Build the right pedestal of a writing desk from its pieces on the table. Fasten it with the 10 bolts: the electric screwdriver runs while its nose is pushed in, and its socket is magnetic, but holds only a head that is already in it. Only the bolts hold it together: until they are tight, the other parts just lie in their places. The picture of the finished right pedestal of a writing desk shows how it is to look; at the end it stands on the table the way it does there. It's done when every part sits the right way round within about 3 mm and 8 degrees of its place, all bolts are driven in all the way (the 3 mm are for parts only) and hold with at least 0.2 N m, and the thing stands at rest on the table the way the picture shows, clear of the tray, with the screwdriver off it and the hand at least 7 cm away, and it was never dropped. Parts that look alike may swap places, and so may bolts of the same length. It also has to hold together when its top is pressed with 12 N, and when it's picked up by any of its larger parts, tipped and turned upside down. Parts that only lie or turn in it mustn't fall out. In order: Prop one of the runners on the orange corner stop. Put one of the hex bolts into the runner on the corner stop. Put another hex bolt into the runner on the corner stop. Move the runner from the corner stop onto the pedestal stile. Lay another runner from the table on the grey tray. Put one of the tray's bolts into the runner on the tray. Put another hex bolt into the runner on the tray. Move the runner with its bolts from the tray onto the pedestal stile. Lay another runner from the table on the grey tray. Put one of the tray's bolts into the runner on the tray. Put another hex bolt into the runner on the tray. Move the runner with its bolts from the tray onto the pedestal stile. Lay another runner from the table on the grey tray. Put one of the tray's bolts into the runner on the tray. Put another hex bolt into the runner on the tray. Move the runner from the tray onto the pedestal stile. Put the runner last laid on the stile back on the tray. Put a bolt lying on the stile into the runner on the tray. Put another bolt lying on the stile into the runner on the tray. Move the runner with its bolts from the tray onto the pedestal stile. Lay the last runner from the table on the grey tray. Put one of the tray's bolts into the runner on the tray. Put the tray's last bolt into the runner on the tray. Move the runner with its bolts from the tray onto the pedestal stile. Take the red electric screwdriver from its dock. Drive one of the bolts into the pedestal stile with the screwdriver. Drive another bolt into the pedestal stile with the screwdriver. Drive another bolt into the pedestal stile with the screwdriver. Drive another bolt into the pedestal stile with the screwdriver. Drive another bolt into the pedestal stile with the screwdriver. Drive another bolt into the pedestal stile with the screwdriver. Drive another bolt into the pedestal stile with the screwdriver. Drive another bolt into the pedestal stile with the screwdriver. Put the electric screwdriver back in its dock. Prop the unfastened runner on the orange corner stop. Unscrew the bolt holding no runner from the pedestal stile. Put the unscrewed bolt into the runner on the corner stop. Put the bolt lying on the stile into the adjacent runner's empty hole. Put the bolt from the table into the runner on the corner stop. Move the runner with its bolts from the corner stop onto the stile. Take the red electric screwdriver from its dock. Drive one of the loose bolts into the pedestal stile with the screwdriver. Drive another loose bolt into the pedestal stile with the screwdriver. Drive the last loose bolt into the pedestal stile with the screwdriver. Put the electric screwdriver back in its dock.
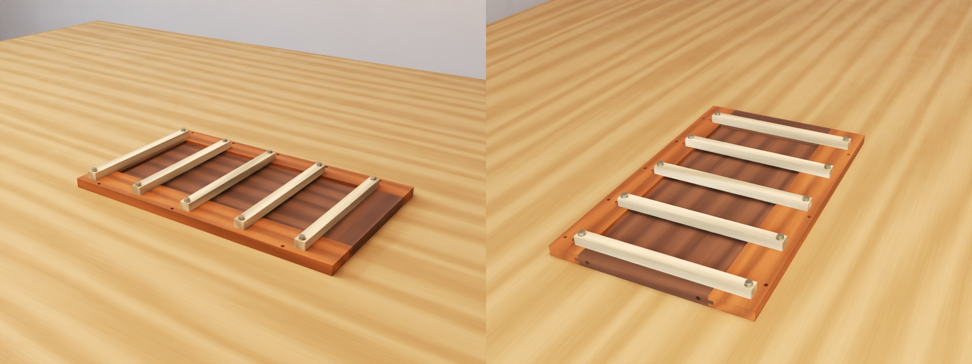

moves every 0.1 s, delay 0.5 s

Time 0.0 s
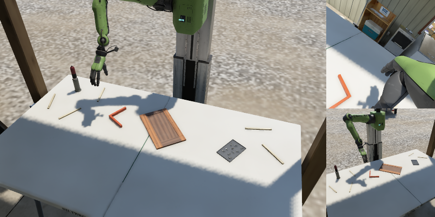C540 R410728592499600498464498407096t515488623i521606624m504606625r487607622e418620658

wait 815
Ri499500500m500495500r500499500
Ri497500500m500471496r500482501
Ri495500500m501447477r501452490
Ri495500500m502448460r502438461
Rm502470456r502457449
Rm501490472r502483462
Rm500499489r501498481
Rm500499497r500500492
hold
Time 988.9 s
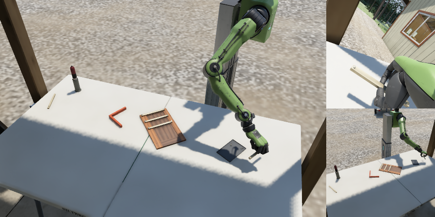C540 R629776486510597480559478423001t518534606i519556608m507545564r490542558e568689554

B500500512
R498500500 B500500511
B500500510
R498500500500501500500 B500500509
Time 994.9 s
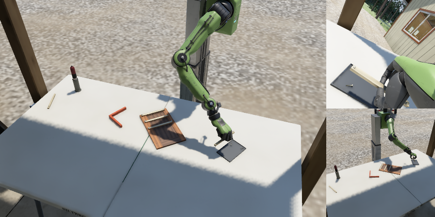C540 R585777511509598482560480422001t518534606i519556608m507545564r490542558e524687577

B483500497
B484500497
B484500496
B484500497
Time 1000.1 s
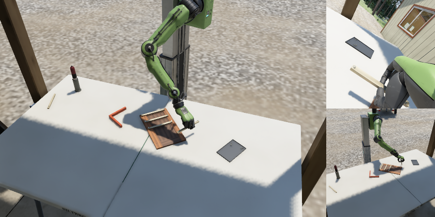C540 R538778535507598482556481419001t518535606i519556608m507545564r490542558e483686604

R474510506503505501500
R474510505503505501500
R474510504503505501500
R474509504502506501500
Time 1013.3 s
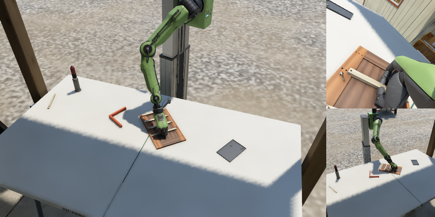C540 R503795542501600495525494403000t517538606i520553608m507545564r490542558e481692612

hold
hold
hold
hold
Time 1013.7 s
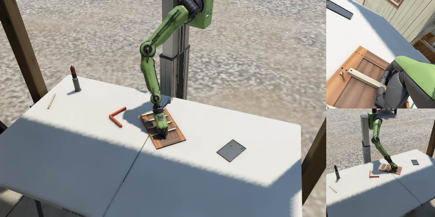C540 R503795542501600495525494403000t517538606i520553608m507545564r490542558e481692612

hold
hold
hold
hold
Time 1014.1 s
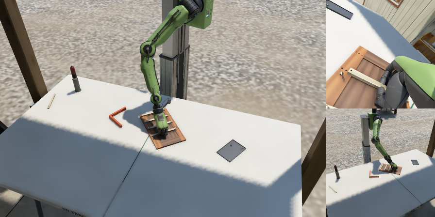C540 R503795542501600495525494403000t517538606i520553608m507545564r490542558e481692612

hold
hold
hold
hold
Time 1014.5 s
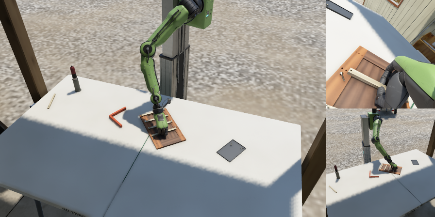C540 R503795542501600495525494403000t517538606i520553608m507545564r490542558e481692612

hold
Rt501502499i500500499m500500501r500500501
Rt500499500i500502500
Rt500498500i500504500
Rt500496501i500505500
Rt500495500i499505500
Rt500495500i499506500m500499504r500499503
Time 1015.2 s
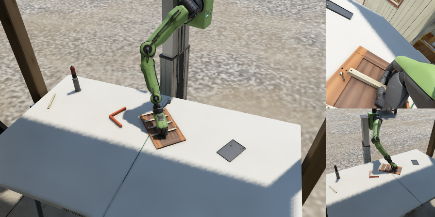C540 R503795542501600495525494403000t517538606i520553608m507545565r490542558e481692612

Rm500499506r500499505
Rt500499500i499502500m500499507r500499505
Rt500499500i499502500r500499504
R501499500m500500503r500499503
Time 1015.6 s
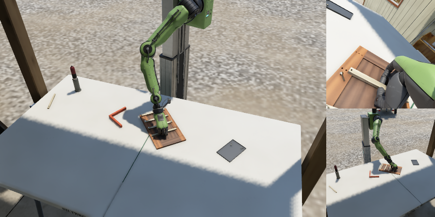C540 R503795542501600495525494403002t517535606i519558608m507545565r490542558e481692612

R501497500
R500496500i500499500
R499491500501500500500i500499500
R500484500502500500500
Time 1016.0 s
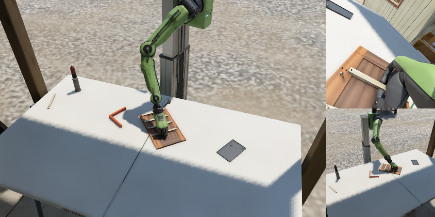C540 R503795542501600495525494403007t517531606i518563608m507544573r490541564e481692612

R499476500504500501500
R499471500505500502500
R500477500504500502500
R501489501
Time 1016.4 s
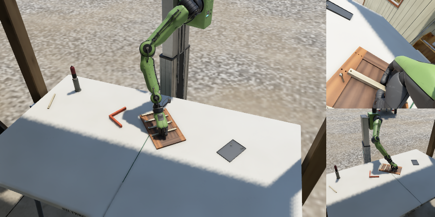C540 R503793542501600495525495403008t517531606i518563608m507544574r490540566e479689611

R500497501501500501500
hold
R499500501500500500500
R500500500
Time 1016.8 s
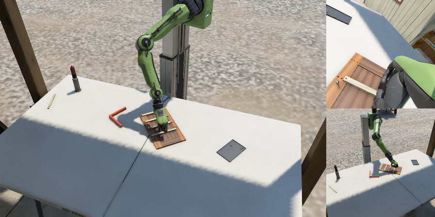C540 R502783542499600501525501403008t517531606i518563608m507544574r490540566e477674602

hold
hold
hold
hold
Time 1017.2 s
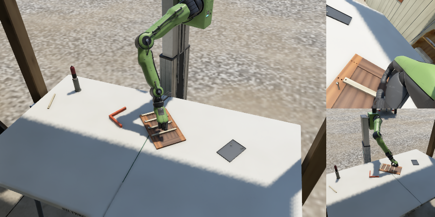C540 R502782542498600502525502403008t517531606i518563608m507544574r490540566e477673601

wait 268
R502499498500500499500
R507499494499499498500
R512498489497498497500
R516497484496498495500
R516497483496498495500
R513498486496498496500
R510499491497498497500
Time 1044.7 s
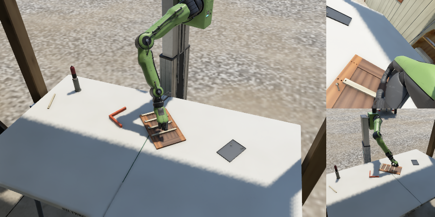C540 R504782541500600501525501403008t517531606i518563608m507544574r490540566e477673601

hold
hold
hold
hold
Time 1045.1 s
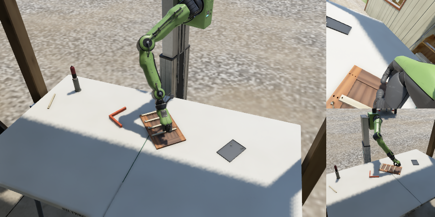C540 R510781534507600496528494404008t517531606i518563608m507544574r490540566e479678602

hold
R502500500 B497500506
R510498499499499500500 B490500520
R521496500498496499500 B483499535
R525495501497495499500 B481499539
R515497502 B486500528
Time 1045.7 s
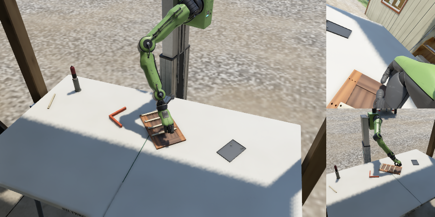C540 R512781533508600495529492405008t517531606i518563608m507544574r490540566e479679602

R495501500501501500500
R479504497502504501500
R478505496502504501500
R486502499501503500500
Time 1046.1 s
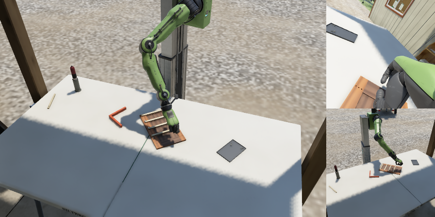C540 R526780533510599493539490408008t517531606i518563608m507544574r490540566e484680599

R492500501
R497499501500500500500
hold
hold
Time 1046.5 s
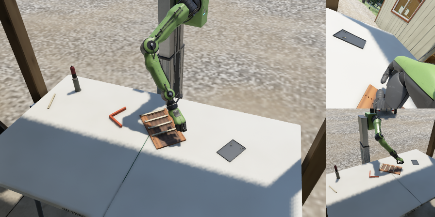C540 R525780534509599494540491409008t517531606i518563608m507544574r490540566e484680599

hold
hold
hold
hold
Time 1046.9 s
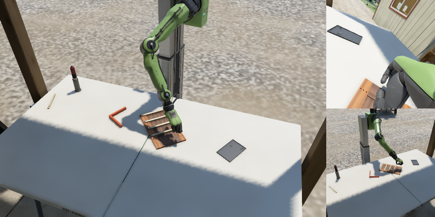C540 R522780534509600495538492408008t517531606i518563608m507544574r490540566e483679599

R498501501
R492503504501500501500
R484506507502500503500
R476508510502500504500
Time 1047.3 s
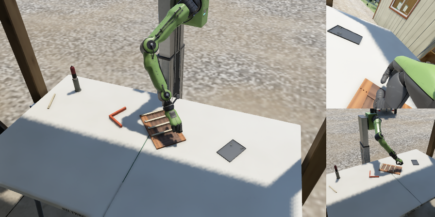C540 R522780534509600495539492408008t517531606i518563608m507544574r490540566e483679599

R472510513503501504500
R470510514503501504500
R473508513503501504500
R480506510502501503500
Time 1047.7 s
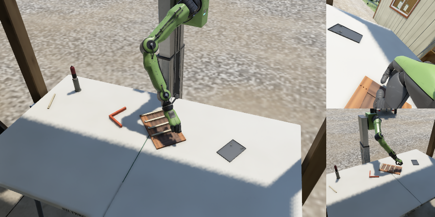C540 R520782535507600496539494408008t517531606i518563608m507544574r490540566e483679599

R488504506
R494502503501501501500
hold
R500500501500500500500
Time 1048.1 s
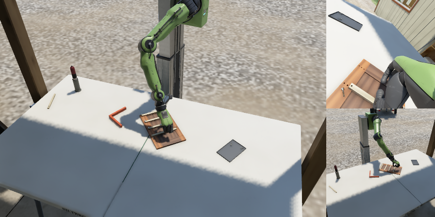C540 R506786541501600501538500407008t517531606i518563608m507544574r490540566e480679602

hold
hold
R501499500
hold
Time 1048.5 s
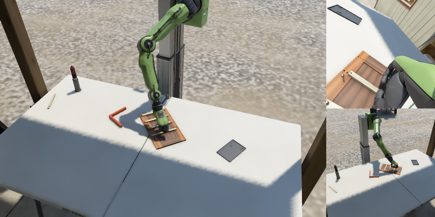C540 R503787542499600502537502407008t517531606i518563608m507544574r490540566e479679603

hold
hold
hold
R500500500
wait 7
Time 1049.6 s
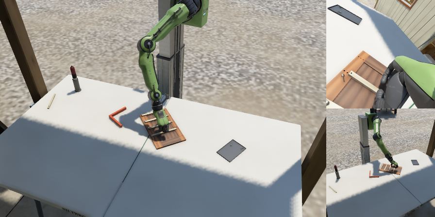C540 R503787542499600502537502407008t517531606i518563608m507544574r490540566e479679603

hold
R500507500498500499500
R500514500497500499500
R500515499497500499500
R500513499497500499500
R500508499
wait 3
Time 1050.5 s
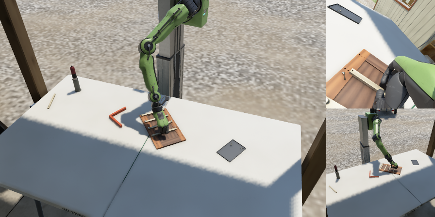C540 R503792542501600499537498407008t517531606i518563608m507544574r490540566e480686607

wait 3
R500501500
R500502500
R500502501
R500502500500501500500
R501502500
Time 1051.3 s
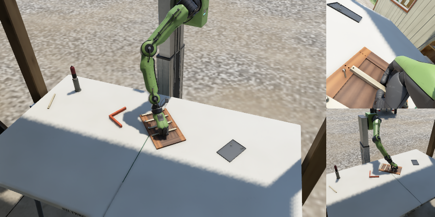C540 R503794542501600497537497407008t517531606i518563608m507544574r490540566e482689608

R501501500500500500500
hold
hold
hold
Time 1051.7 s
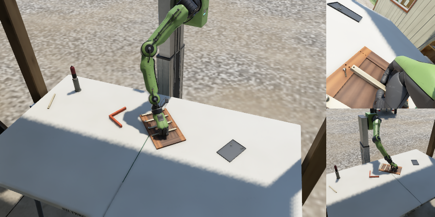C540 R503795542501600497536496407008t517531606i518563608m507544574r490540566e482690609

hold
Rt500501501i500498500
Rt501504501i501495500
hold
Rt500504500i500495500
Ri500495500
Ri501495500
Rt500502500i500499500
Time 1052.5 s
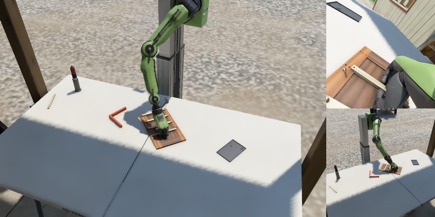C540 R503795542501600496536496407006t517532607i518561608m507544574r490540566e482690609

Rt500500499i500498499
Rt501503498i501496498m500500497r500501498
Ri501495498r500500497
Rt500503498m500500497r500500497
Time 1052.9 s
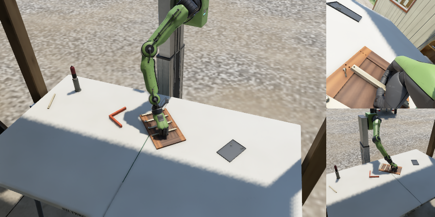C540 R503795542501600496536496407000t517535607i519555608m507544574r490540566e482690609

R500500500t500503499i500497499m500500497r500500497
Rm500500497r500500497
Rt500503499m500500497r500500497
Rt500504499i500497499m500500497r500501497
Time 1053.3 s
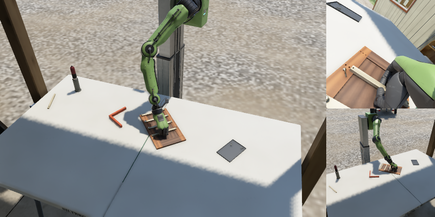C540 R503795542501600496536496407000t518536606i519553607m507544572r490541564e482690609

Rm500500497
Ri501496498m500500497r500501498
R500498500r500501499
R500492500501500501500r500501499
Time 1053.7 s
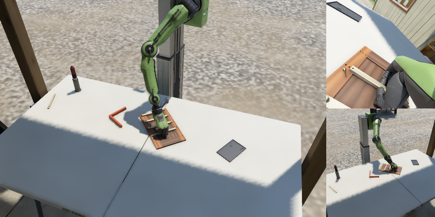C540 R503795542501600496536496407000t518536606i519552607m507544568r490540560e482690609

R500486500502500501500
R500484500503499501500t501504498
R501487501
R501493501502500500500
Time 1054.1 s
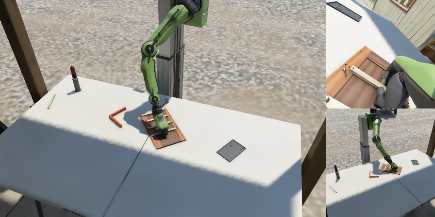C540 R503795542501600496536496407000t517537606i519552608m507544565r490542558e482690609

hold
hold
hold
hold
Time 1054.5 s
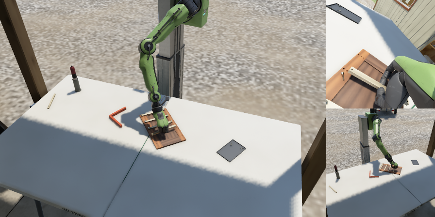C540 R503789542500600500537500407000t517537606i520552608m507544565r490542557e480682605

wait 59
Rt501504499
hold
hold
hold
Rt501504498
hold
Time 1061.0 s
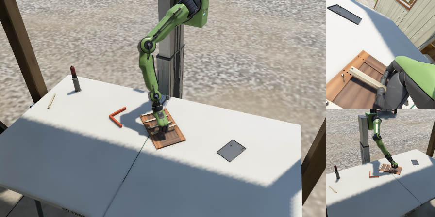C540 R503789542500600501537501407000t517537606i520552608m507544565r490542557e480681605

hold
hold
hold
hold
hold
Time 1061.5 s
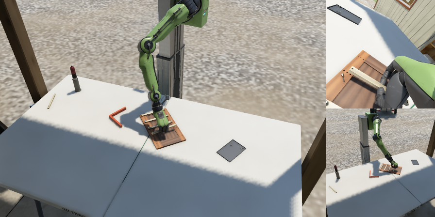C540 R503789542500600501537501407000t518537606i520552608m507544565r490542557e480681605

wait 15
R501499499
R506498495499502500500
R511496489497505500500
R519493482495508500500
R526490477493511500500
R527489475493514500500
R526489477492516500500
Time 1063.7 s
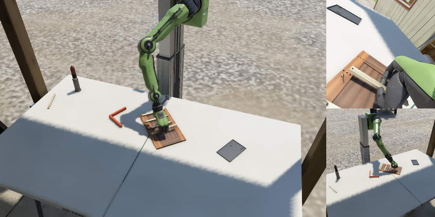C540 R504788541500600500535500406000t518537606i520552608m507544565r490542557e480681604

R524489480493516499500
R522489482494517498500
R520490484494517498500
R518491485495517498500
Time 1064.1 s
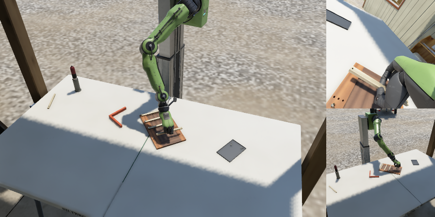C540 R513784531500600491520491402000t518537606i520552608m507544565r490542557e483683602

R517491485496517497500
R517492486496517496500
R517492487497517496500
R516491488497517496500
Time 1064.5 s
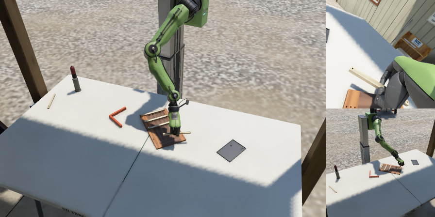C540 R523780523498598482494482402000t518537606i520552608m507544565r490542557e489689601

R516490488498517495500
R516491488498517495500
R517491488499517495500
R517491489499517494500
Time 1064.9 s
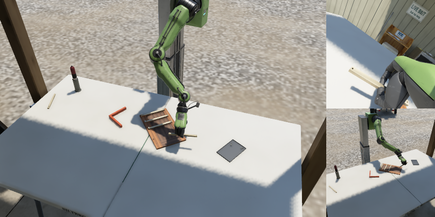C540 R530777517498597477468478408000t518537606i520552608m507544565r490542557e497696600

R516491489499515493500
R515491491499513494500
R512492493499510495500
R509494495499507496500
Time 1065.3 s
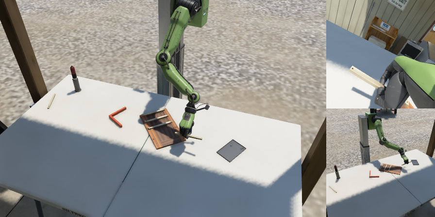C540 R537773512499597475444479420000t518537606i520552608m507544565r490542557e508701598

R505497497500504498500
hold
hold
hold
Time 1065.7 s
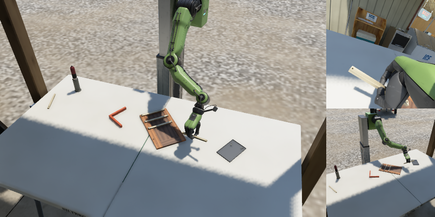C540 R544769508503596473427484433000t518537606i520552608m507544565r490542557e518703595

hold
B501500499
R499500500 B507500497
R496500500500501500500 B517500494
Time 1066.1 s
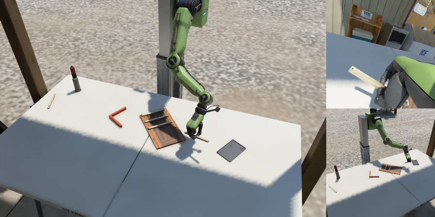C540 R545769507504596473425485436000t518537606i520552608m507544565r490542557e520703595

R494501499499502501500 B527500487
R490503498499502501500 B537499479
R486504498499503502500 B546498475
R486503500 B553498474
R492501500500502501500 B559498473
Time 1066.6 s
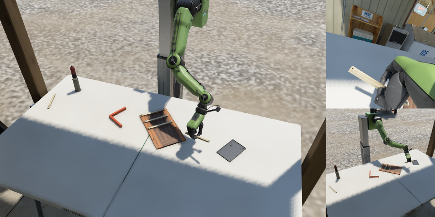C540 R547768506504596473425485436000t518537606i520552608m507544565r490542557e523703593

R496500500 B564497472
R497500499 B566497472
R498501499500500500500 B567497473
R500500500 B567497474
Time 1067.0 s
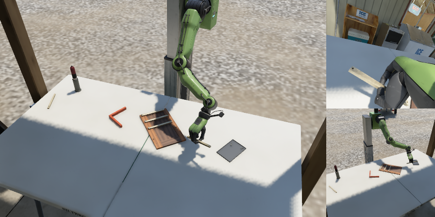C540 R547770496500596472419483443000t518537606i520552608m507544565r490542557e532702585

R502499500 B564497476
R504499500 B560497479
R505499500500499499500 B555498482
R507498499500498499500 B547498486
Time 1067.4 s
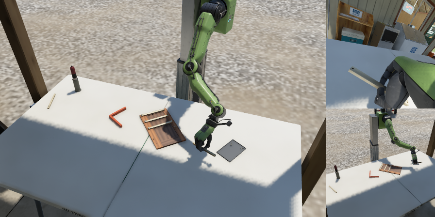C540 R554770482497596471415482451000t518537606i520552608m507544565r490542557e547702572

R508498499 B538498488
R506498500500499499500 B529498491
R507498500500498499500 B520499496
R509498499501498499500
